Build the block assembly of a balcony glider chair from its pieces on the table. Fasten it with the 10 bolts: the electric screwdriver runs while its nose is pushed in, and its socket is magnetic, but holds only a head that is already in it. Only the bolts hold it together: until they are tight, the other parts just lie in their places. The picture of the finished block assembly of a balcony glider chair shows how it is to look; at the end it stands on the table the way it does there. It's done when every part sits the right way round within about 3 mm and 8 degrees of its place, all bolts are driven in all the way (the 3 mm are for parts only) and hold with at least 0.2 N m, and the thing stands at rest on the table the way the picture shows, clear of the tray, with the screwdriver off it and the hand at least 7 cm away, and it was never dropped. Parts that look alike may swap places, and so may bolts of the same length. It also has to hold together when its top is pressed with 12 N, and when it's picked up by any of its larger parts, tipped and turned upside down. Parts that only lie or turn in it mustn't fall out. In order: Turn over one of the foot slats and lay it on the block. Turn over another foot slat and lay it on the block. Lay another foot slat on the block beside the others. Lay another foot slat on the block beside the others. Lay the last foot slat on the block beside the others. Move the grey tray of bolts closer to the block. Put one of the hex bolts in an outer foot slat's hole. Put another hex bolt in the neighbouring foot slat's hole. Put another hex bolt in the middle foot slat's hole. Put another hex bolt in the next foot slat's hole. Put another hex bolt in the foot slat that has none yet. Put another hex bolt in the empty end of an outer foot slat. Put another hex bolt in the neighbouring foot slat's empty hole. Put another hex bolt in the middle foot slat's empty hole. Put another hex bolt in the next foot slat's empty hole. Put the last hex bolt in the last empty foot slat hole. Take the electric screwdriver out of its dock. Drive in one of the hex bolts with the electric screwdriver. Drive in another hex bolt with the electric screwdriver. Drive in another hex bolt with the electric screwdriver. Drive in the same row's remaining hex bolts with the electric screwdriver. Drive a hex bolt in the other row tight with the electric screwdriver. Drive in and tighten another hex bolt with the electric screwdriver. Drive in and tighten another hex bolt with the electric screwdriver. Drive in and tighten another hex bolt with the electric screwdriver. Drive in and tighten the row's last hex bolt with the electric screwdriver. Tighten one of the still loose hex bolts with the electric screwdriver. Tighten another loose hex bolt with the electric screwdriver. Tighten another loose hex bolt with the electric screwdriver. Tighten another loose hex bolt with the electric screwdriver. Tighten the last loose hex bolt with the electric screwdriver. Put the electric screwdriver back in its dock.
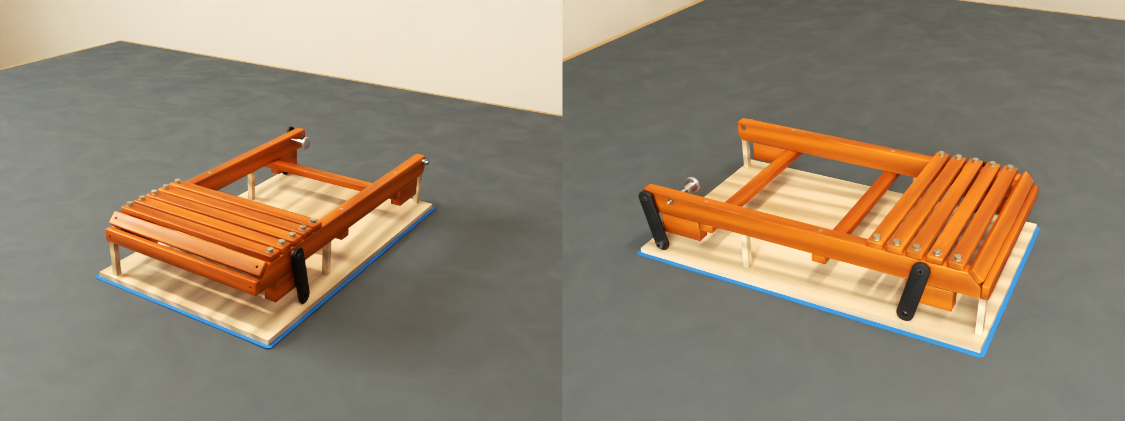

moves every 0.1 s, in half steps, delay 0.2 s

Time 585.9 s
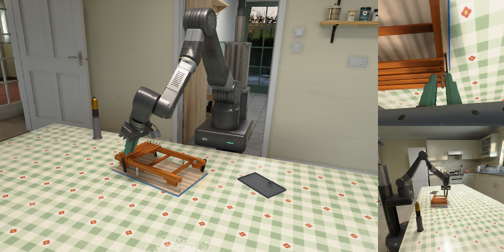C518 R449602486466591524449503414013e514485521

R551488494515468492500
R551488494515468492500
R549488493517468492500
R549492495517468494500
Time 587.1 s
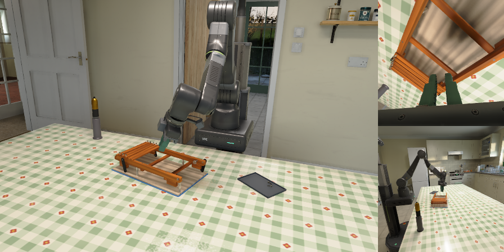C518 R480597481463587531518539410013e533481519

R551502496517470492500
R551504494517470492500
R549504493517470492500
R549504493517468494500
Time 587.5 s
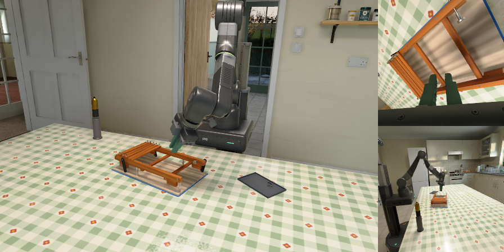C518 R491597479460586533540548422010e539481517

R551504494517468494500
R551502494517470492500
R551502494519470492500
R551502494519470492500
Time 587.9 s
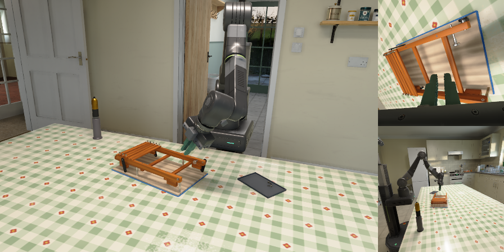C518 R502598477457583534559555441010e546482515

R553504494519470492500
R551504496519470492500
R553504496519470494500
R553504496519470494500
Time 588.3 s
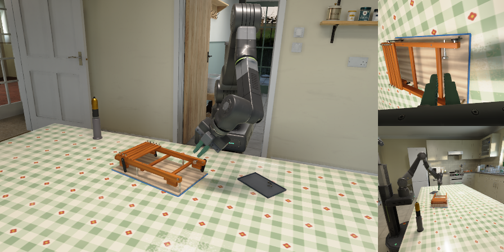C518 R513599475453581535574558465010e554484513

R551504496519470492500
R549506495519470492500
R549506495519470494500
R551506494521470494500
